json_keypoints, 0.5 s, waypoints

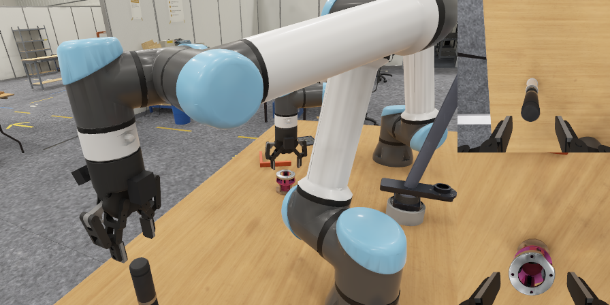R 383 -29 100, 1 1 -100, -85 -52 -1, 82. L 386 667 283, 1 0 -100, 0 -100 0, 56. Camera 34 938 586, 48 -79 -38, -87 -49 -8
{"right": {"points": [382.1, -29.4, 219.7, 426.7, -2.0, 100.3, 340.0, -55.4, 99.1]}, "left": {"points": [385.1, 667.8, 403.0, 386.1, 629.6, 283.2, 386.1, 705.3, 282.9]}}

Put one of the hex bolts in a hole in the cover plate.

{"right": {"points": [400.0, -136.9, 245.1, 451.8, -138.6, 125.5, 350.0, -135.8, 124.8]}, "left": {"points": [385.0, 668.0, 403.1, 386.0, 629.7, 283.3, 386.0, 705.5, 283.0]}}
